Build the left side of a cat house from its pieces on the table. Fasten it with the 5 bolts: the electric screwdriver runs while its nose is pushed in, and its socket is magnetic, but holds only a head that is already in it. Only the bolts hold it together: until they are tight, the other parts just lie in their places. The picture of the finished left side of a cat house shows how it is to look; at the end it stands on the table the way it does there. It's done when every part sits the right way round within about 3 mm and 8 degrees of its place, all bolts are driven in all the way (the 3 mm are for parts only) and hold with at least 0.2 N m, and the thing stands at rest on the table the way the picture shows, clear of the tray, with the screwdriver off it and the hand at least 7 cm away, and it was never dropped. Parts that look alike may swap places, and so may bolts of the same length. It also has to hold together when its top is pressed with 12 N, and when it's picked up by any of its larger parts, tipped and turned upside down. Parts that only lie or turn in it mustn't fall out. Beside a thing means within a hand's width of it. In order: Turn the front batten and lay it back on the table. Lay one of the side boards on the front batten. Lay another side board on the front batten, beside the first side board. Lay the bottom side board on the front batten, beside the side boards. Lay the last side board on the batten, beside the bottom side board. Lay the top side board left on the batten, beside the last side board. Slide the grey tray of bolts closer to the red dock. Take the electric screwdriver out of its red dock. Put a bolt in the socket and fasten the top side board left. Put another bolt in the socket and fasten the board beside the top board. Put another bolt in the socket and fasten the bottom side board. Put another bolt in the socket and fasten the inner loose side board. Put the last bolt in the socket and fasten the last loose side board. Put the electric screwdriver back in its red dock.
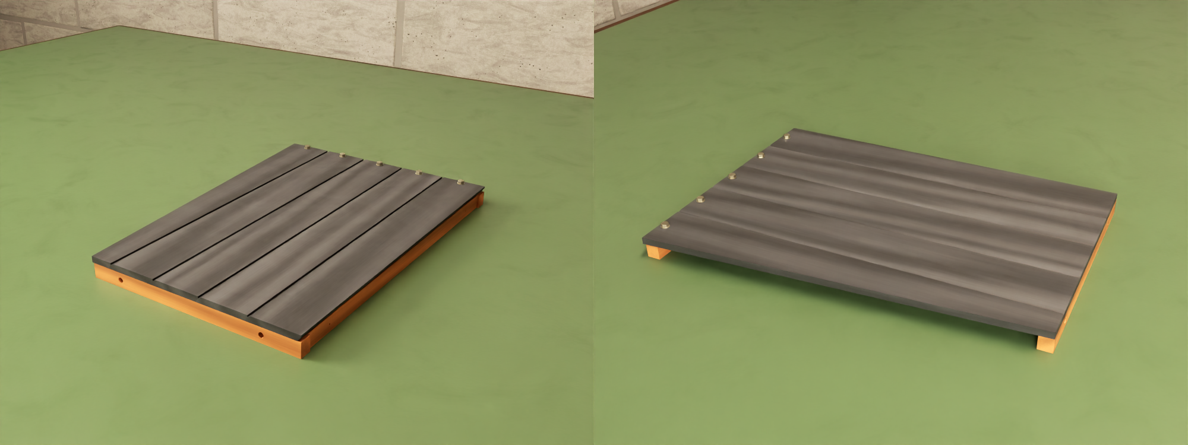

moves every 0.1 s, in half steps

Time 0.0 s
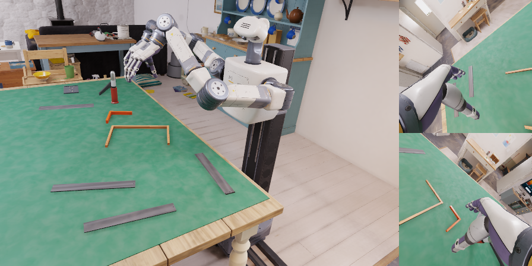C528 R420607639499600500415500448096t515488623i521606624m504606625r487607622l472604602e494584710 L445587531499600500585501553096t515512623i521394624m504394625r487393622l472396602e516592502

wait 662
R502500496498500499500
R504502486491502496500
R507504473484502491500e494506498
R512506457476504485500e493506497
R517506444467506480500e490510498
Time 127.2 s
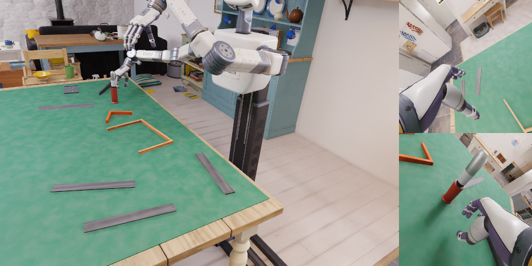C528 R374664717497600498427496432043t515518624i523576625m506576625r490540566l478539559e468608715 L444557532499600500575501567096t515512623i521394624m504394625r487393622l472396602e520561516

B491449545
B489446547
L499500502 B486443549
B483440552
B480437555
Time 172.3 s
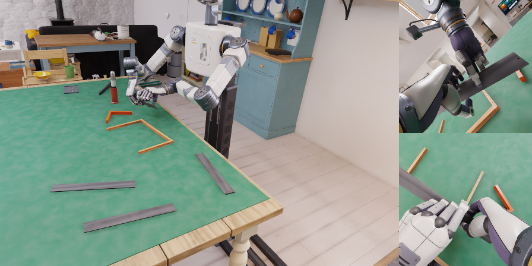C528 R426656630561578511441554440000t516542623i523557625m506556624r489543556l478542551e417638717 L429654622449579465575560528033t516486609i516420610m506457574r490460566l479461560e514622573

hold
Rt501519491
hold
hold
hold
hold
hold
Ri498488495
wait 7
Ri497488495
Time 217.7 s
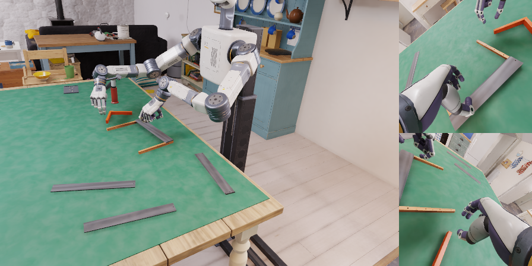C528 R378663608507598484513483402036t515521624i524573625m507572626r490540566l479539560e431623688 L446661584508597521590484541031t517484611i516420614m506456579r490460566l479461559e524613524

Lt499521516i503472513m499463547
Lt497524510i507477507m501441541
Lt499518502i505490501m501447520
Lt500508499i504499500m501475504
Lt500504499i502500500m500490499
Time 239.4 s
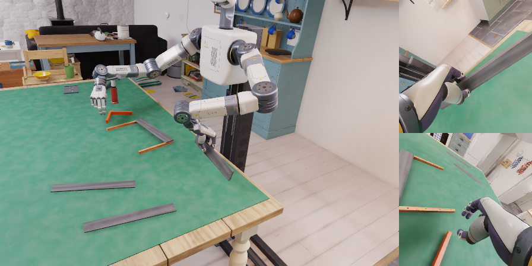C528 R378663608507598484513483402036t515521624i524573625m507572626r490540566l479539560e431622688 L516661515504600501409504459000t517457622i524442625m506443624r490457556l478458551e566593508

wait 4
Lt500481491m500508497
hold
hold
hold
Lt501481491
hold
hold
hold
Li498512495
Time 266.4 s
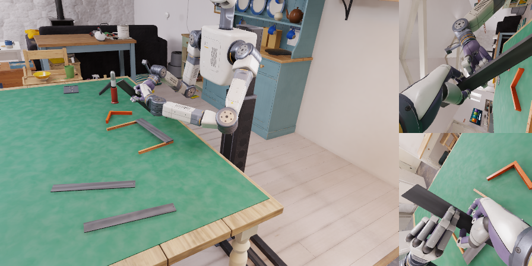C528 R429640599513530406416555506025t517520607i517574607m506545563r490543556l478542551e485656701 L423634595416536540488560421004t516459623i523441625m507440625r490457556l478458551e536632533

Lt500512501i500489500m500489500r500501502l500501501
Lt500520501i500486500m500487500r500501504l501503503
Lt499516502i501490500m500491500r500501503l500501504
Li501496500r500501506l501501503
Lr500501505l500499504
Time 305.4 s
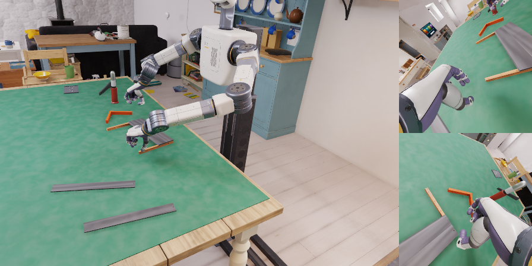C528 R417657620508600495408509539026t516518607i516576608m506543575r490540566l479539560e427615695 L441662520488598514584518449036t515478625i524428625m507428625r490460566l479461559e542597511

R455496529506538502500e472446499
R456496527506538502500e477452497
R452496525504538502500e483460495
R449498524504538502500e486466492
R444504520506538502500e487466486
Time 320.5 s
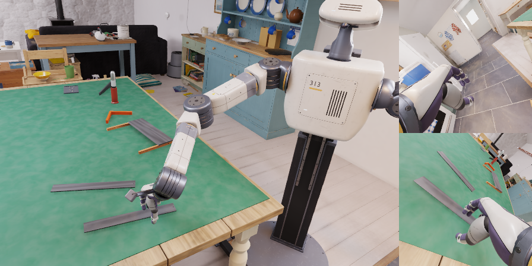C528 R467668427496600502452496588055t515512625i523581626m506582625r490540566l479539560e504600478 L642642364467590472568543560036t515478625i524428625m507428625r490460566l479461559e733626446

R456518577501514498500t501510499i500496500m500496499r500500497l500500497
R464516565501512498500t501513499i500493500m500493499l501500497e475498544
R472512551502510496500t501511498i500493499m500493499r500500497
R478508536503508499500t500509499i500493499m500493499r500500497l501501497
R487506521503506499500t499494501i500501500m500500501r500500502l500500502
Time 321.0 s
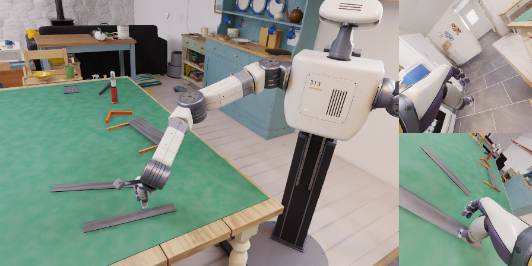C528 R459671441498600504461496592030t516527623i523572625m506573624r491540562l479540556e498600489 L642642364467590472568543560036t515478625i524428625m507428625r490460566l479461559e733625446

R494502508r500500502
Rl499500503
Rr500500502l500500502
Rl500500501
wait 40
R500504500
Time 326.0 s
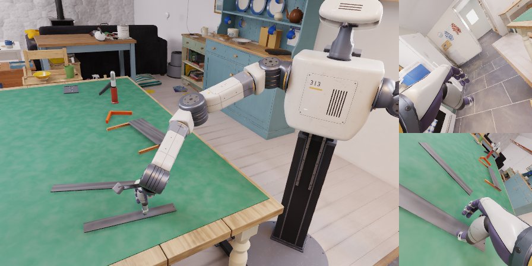C528 R459675441498600504461495592043t515518624i523576625m506576625r491540566l479539560e499602488 L642642364467590472568543560036t515478625i524428625m507428625r490460566l479461559e733625446

R501518498
R501514498
R500508500
hold
hold
hold
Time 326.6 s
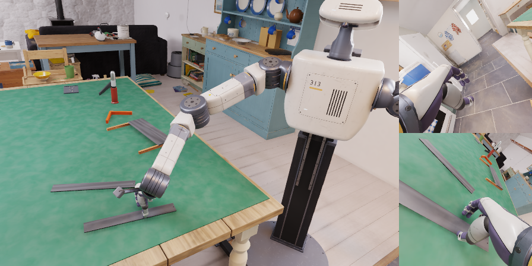C528 R459678441498600504461496592044t515517625i523576625m506576625r491540566l479539560e500604487 L642642364467590472568543560036t515478625i524428625m507428625r490460566l479461559e733625446

hold
hold
Rt500501500
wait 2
R500502500t501502500
R500506500
R500510500
R500512500
hold
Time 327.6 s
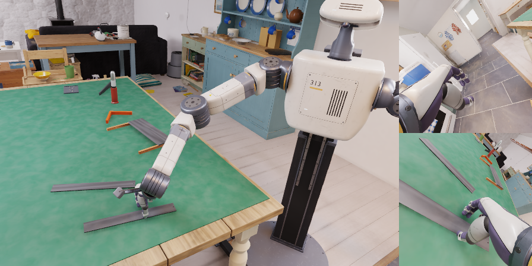C528 R460679441498600503461496592043t515518624i523576625m506576625r491540566l479539560e501604487 L642642364467590472567543560036t515478625i524428625m507428625r490460566l479461559e733625446

R500510500
R501510498t500501500
R502510496
R502510496
R502510494t501499500
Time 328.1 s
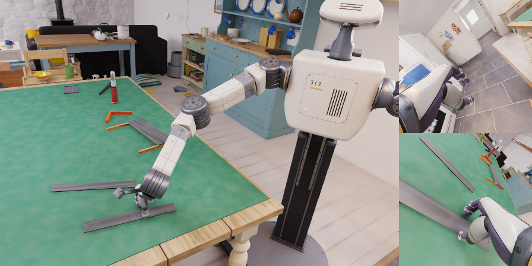C528 R460679440498600503461496592041t515520624i523576625m506576625r491540566l479539560e501604486 L642642364467590472567543560036t515478625i524428625m507428625r490460566l479461559e733625446

R502510494
R502510494t501497500
R502508494
Rt501497501
Rt500498501
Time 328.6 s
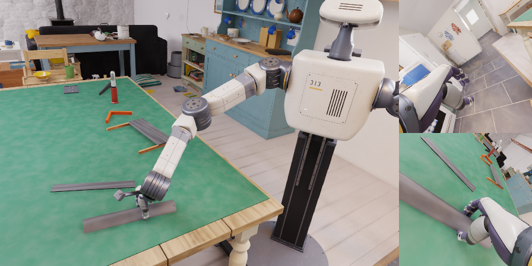C528 R460680439498600504461496592042t515519624i523576625m506576625r491540566l479539560e502605485 L642642364467590472567543560036t515478625i524428625m507428625r490460566l479461559e733625446

Rt500497501
hold
Re514544508
Rt500497501
R501506503500500500500
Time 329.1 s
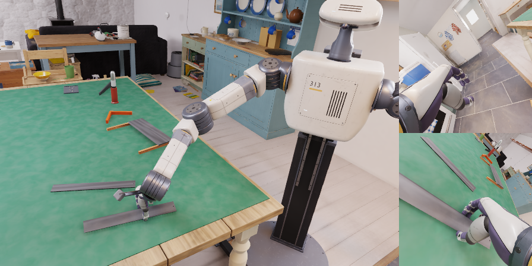C528 R460679439498600503461496592044t516517625i523576625m506576625r491540566l479539560e503610486 L642642364467590472568543560036t515478625i524428625m507428625r490460566l479461559e733626446

R500506500
Rt499499500
Rt499502500i500499500m500499500
R502506496t500508499i500497500m500496499r499501499l500500499
R502506496t500514497i500494499m500494498r500500497l500500497
R502506494t501522495i499490498m500490497r500500497
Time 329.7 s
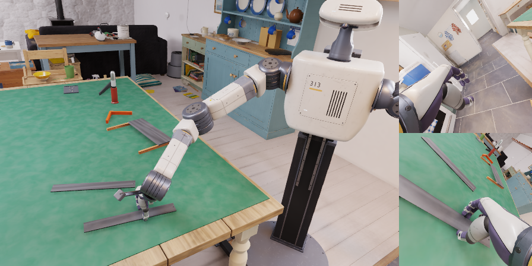C528 R460680438498600503461497592038t516521624i523573625m506573625r490540565l479539558e504610486 L642642364467590472567543560036t515478625i524428625m507428625r490460566l479461559e733626446

R502506496t501518496m500492498r500500497l501500497
R502506494t500509499i500497500m500494499r500500497l501501498
R503506493t500501500i500499500m500497500l500501498
R505506489t500502500r500501498
R506504485t500503499i500498500m500496499
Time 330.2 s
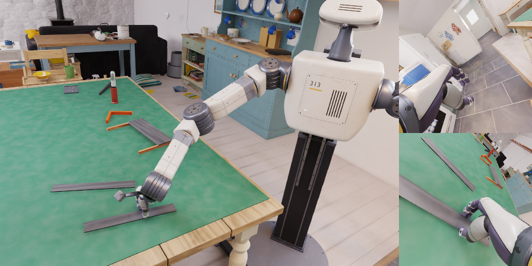C528 R461679438498600504462495592028t516529623i523571625m507573625r490540561l479540555e504610485 L642642364467590472568543560036t515478625i524428625m507428625r490460566l479461559e733626446

R507502483t500504500m500495499
R507500483t500505499i500496500m499494499
R507500483t500506498i500496499m499493498r500501499l500500499
R506502485t500507498i499495499
Rt500507498m500493498
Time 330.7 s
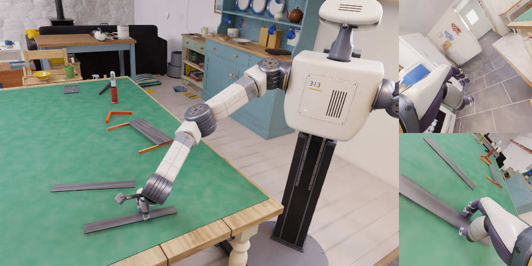C528 R462679435498600504461495592024t516532622i524572625m506569624r490542560l479540554e506609482 L642642364467590472567543560036t515478625i524428625m507428625r490460566l479461559e733626446

R502500494t500507498i499494499r499500499l500501499
R502494494t500507498i499492499
R502484496t500508497i499492498m500499499r500501498
R500470500t500506498i500496499m500498500l500500499
R499458502t501510497i500492498m500492499
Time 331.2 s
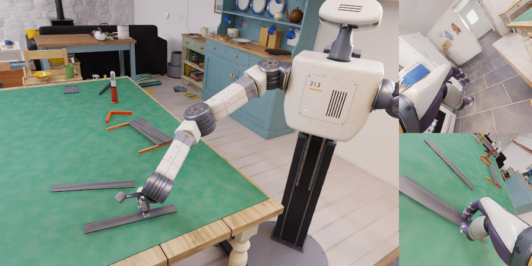C528 R462676434498600504461496592009t516540620i522564623m506565622r490542558l478541553e505608482 L642642364467590472568543560036t515478625i524428625m507428625r490460566l479461559e733626446

R500448500t501509498r500500499
R501514498t501509498i500493499m500493499l500501499
Rt500507498i500494499m500494499r499500499
R502532501t500506498i499494499m500495499
Rt500507498i499493499m500495499r500501499
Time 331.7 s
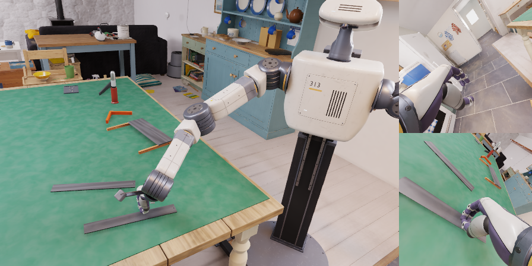C528 R462675434498600504461496592000t517548618i523557623m506555622r490542557l478542551e505608482 L642642364467590472568543560036t515478625i524428625m507428625r490460566l479461559e733626446

Rt501508497i499493498m500495499
Rt501509497i499492498m500495499
Rt501510496i499491497m499494498
hold
Rt501511495i499490497m499494498
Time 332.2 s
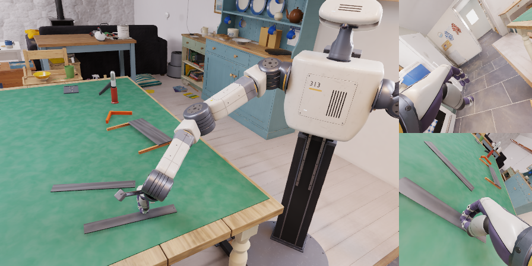C528 R462675434498600504461496592000t517549620i523556624m505552622r490543556l478542551e505609483 L642642364467590472568543560036t515478625i524428625m507428625r490460566l479461559e733626446

R501484503i498490497
R501452503m500495498
R499430502t501512495i498490496m500495498
R499430502i498489496
R500450500m500495498
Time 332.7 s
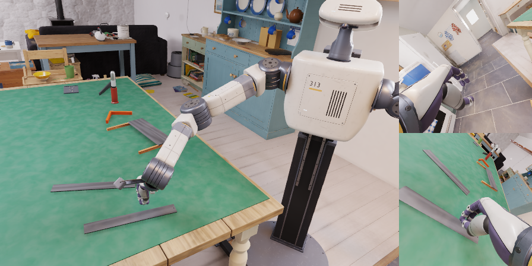C528 R462664434498600503461496592000t517550620i524555625m505550622r490543556l478542551e501605486 L642642364467590472568543560036t515478625i524428625m507428625r490460566l479461559e733626446

R500476500t501512494m500494497
Rt501513494
Ri497489496
hold
Ri498488495
Ri498487495m500494497
hold
Ri497488495
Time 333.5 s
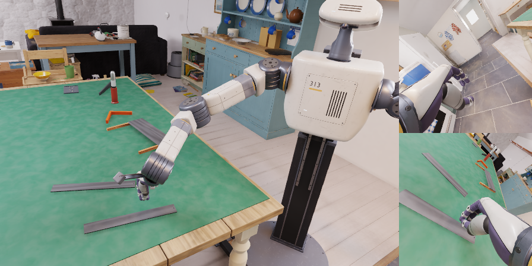C528 R462661434498600504461496592000t516550620i524555625m505549622r490543556l478542551e501604486 L642642364467590472568543560036t515478625i524428625m507428625r490460566l479461559e733626446

Rt501514493
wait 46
R499504502t501506497i498494497m501500499r500499501l501499501
R496512505t499487502i500507500m501512502r500498503l501498503
R493522510t499473504i502519501m501522503r500496506l500499505
R494530515i500514500m500519502r500498508l500499504
R493534517t499478502i500514500m500516501e498506510
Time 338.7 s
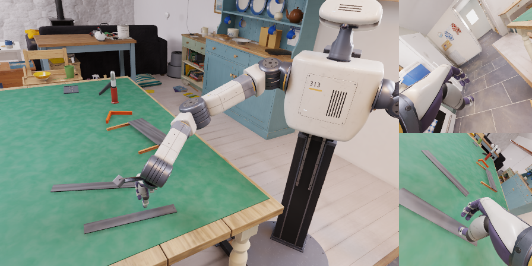C528 R461666437498600504461496592029t515526624i524570625m506569625r490540564l478540556e501605487 L642642364467590472568543560036t515478625i524428625m507428625r490460566l479461559e733626446

R490534518l501498503
R492528514r500500502l501499503
R495522511r500500501
R498512506
hold
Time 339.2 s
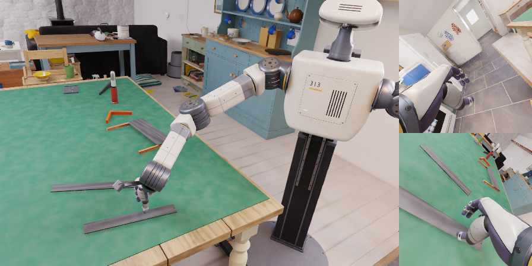C528 R460671439498600504461496592043t515518624i524576625m506576625r490540566l479539559e501607489 L642642364467590472568543560036t515478625i524428625m507428625r490460566l479461559e733626446

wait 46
R500502500
R500508500
R500516500
R499524502
R499526502
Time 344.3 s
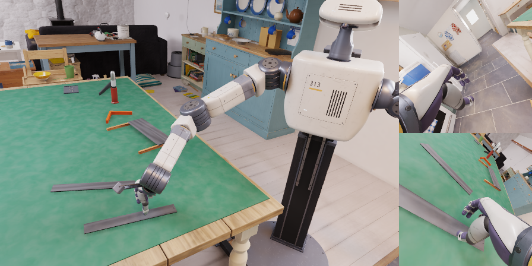C528 R460673439498600504461496592043t515518624i524576625m506576625r490540566l479539559e501608489 L642642364467590472568543560036t515478625i524428625m507428625r490460566l479461559e733626446

R500524500
R501518498
R501512498
R500506500500502500500
hold
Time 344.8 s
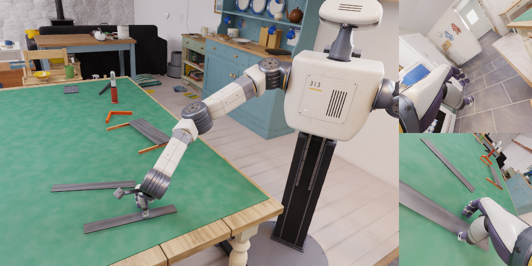C528 R460678439498600504461496592043t515518624i524576625m506576625r490540566l479539559e503610487 L642642364467590472568543560036t515478625i524428625m507428625r490460566l479461559e733626446

hold
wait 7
R500502500t501501500
R500506500
R500512500
R500514500
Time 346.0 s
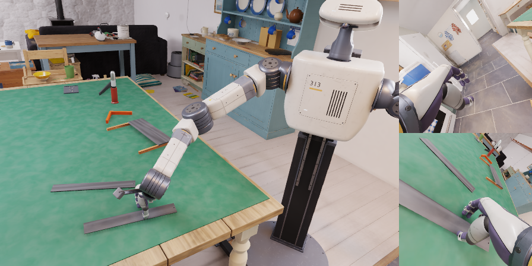C528 R460678439498600503462496592043t515518624i524576625m506576625r490540566l479539559e503610487 L642642364467590472567543560036t515478625i524428625m507428625r490460566l479461559e733626446

hold
hold
R500510500t501502501
R501510498
R502510496t501502501
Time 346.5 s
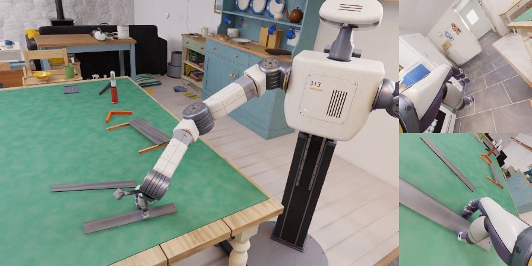C528 R460679439498600503462497592042t515519625i524576625m506576625r490540566l479539559e504610486 L642642364467590472567543560036t515478625i524428625m507428625r490460566l479461559e733626446

R502510496
R502510496
R502510496t501498500
R502510496
R502510496t501497500
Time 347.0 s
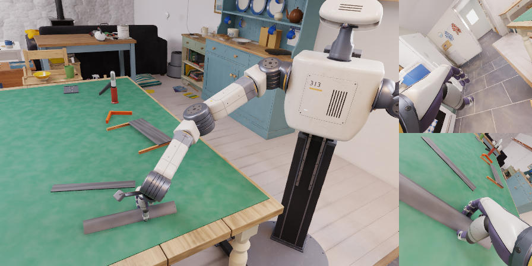C528 R461679438498600503462497592041t515520625i524576625m506576625r490540566l479539559e505610485 L642642364467590472567543560036t515478625i524428625m507428625r490460566l479461559e733626446

Rt501497500
hold
hold
Rt501496501
Re520536500
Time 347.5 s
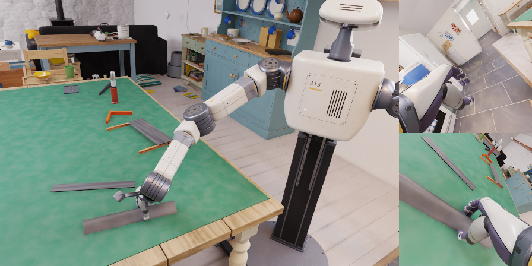C528 R461680437498600503462496592041t515520624i524576625m506576625r490540566l479539559e505610484 L642642364467590472567543560036t515478625i524428625m507428625r490460566l479461559e733626446

Rt501495501
hold
Rt499498500i500498500m500498500
Rt499505500
R503508497t500508499i499497500m500497500r500501498l500500499
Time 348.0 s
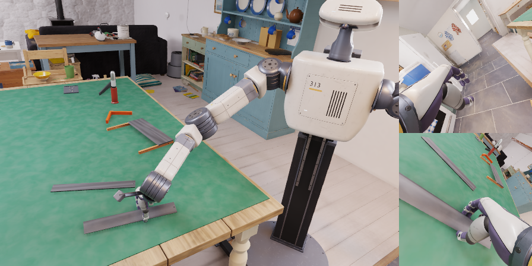C528 R461680437498600503462497592042t516518625i524575625m506575625r490540566l479539559e507614485 L642642364467590472567543560036t515478625i524428625m507428625r490460566l479461559e733626446

R503508497t500510498i499497499m500497499r500500497l500500498
R503508497t500510498i499495499m500496499r500500497l500500497
R501508498t499510498m500496499r500500497
R502506496t499507499m500498500l500501498
R502504494t499505500r500501498
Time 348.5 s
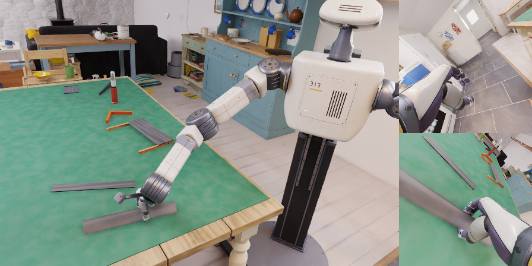C528 R461680436498600503462497592030t516525623i523570624m506570624r490540562l479539556e508614483 L642642364467590472567543560036t515478625i524428625m507428625r490460566l479461559e733626446

R503502493r500501499
R504500491i500498500m500499500
R505498489t500502500m500498500r500500501l500500501
R505496487t500502500i500497500m500497500
R505498489t500504499i500497500m500497500
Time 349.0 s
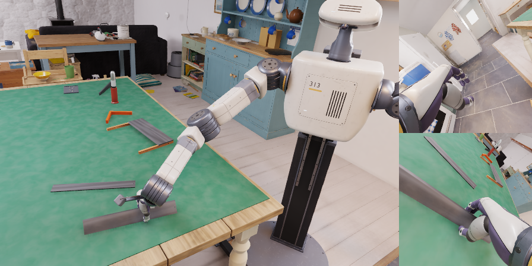C528 R462680434498600504462496592023t516530623i523568624m506569624r490541562l478540556e509614480 L642642364467590472568543560036t515478625i524428625m507428625r490460566l479461559e733626446

R503500493t500505499i500497500m500497500r500500499l501500499
R499500502t500505499i500496500m500497499
Rt500506499i500496500m500496499r500500498
Rt500506499i500496499m500496499l500500499
Rt500506498i500496499m500496499
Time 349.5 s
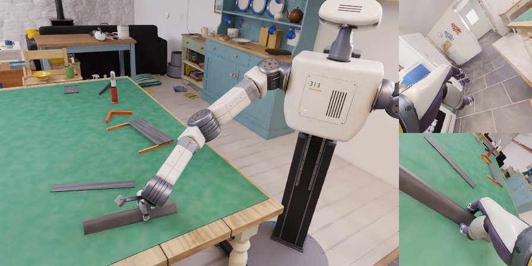C528 R462679433498600504462496592009t516538622i523562624m506563623r490541561l479540555e509614480 L642642364467590472568543560036t515478625i524428625m507428625r490460566l479461559e733626446

Rt501506498i500495499m500496499r499501499
Rt501506498m500496499l500501499
R499500502t501506498i499496499m500496499r500501498
Rt501508498i499496499m500496499l500501499
Rt501509497i499495499m500495499l500500499
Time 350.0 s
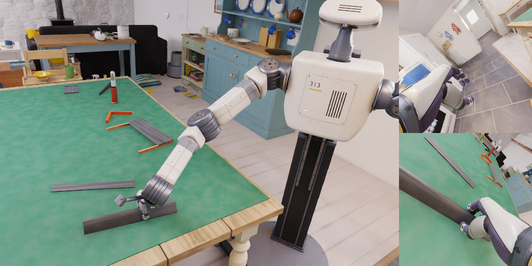C528 R463679433498600504462496592003t516541621i523559624m506559623r490542559l478541553e509614480 L642642364467590472568543560036t515478625i524428625m507428625r490460566l479461559e733626446

R501502498t501510496i500494498m500494498
R502502496t501512496i499493498m500493498r500501499l500500499
R502498496498500499500t501513495i499492498m499492497
R501492498t501514495r499501498l500501499
R500480500t501515494i499490497m499490496
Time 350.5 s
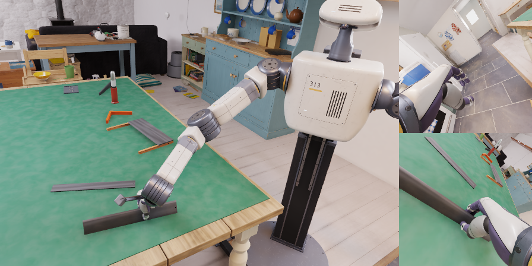C528 R463679433499600503462497592001t516542622i523558624m506558624r490543557l478541552e509613480 L642642364467590472568543560036t515478625i524428625m507428625r490460566l479461559e733626446

R500468500t502517493
R500456500i499490496r500500499l501500499
R500446500t502518492
R498438499i498490496e477472512
R499436497e469450511
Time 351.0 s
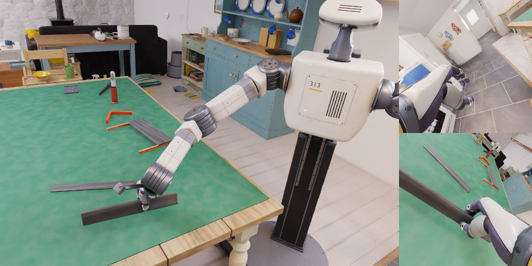C528 R463667433499600503462497592000t516542622i523557624m506557623r490543556l478542551e505610483 L642642364467590472568543560036t515478625i524428625m507428625r490460566l479461559e733626446

R500450500e471450507
R502474501m500492497
Rt501519492
hold
hold
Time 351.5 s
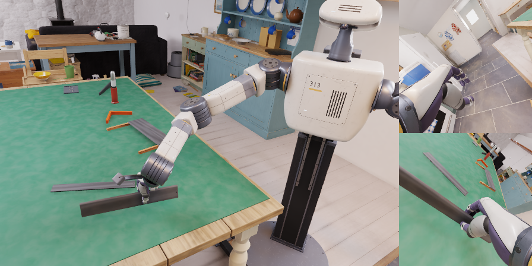C528 R463661432499600503462497592000t516542622i523557624m506557624r490543556l478542551e502604484 L642642364467590472568543560036t515478625i524428625m507428625r490460566l479461559e733626446

Rm499491496
hold
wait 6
Rt501519491
hold
hold
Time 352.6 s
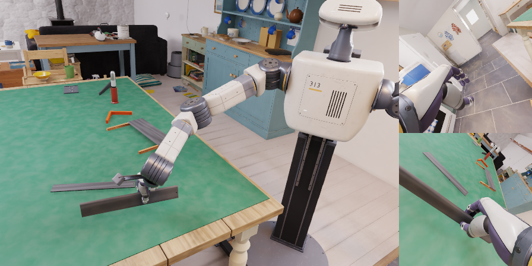C528 R463661432499600503462497592000t516542622i523557624m506557624r490543556l478542551e502604484 L642642364467590472568543560036t515478625i524428625m507428625r490460566l479461559e733626446

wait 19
B499499500
Ri499490497 B496494498
B493488497
B490482495
B487476494
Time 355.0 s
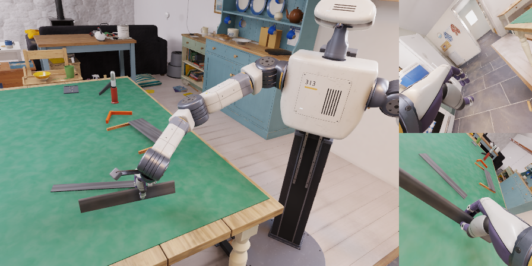C528 R460661438499600503463497593000t516542622i523557625m506557624r490543556l478542551e499604490 L638642368467590472568543559036t515478625i524428625m507428625r490460566l479461559e730626449

B483471493
B480466492
B479460490
Ri498490496 B476455489
B473451488
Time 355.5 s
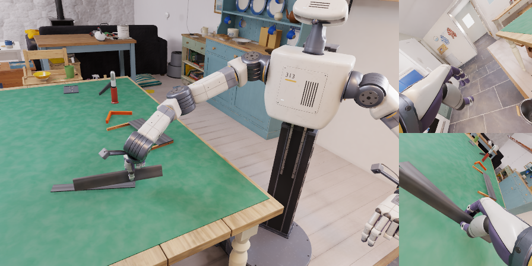C528 R444661466499600503466497594000t516542622i523557625m506557624r490543556l478542551e486604513 L619642389466590474570543557036t515478625i524428625m507428625r490460566l479461559e716626464

B473447487
B472444486
B470441485
B469437484
B469434484
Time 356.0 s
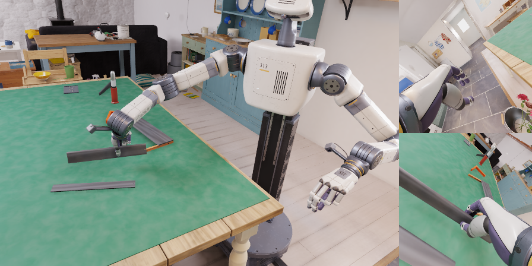C528 R422661505499600503471497596000t516542622i523557625m506557624r490543556l478542551e467604549 L593642419464590476573543553036t515478625i524428625m507428625r490460566l479461559e694626488

Rt500519491 B470433484
B471433484
B471432483
Rt501519491 B471432484
B473433484
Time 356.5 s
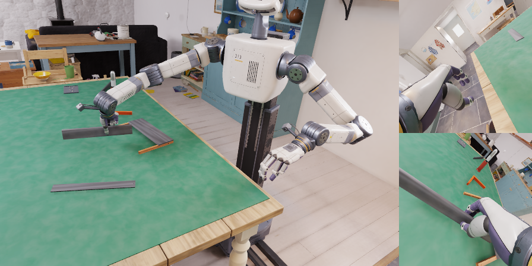C528 R397661549499600503477497597000t515542622i523557625m506557624r490543556l478542551e446604590 L563642453463590478576543548036t515478625i524428625m507428625r490460566l479461559e669626516

B475433484
B476436485
B478439486
B481442487
B482446487
